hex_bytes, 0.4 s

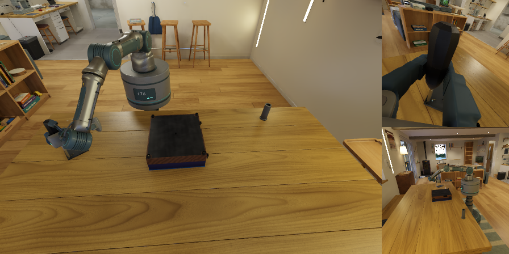R -596 562 583, -76 35 55, 60 7 79, 31. Base. Camera 1467, 1 67 75, 100 -2 0

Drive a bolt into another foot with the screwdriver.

820819833800800800FED800800800
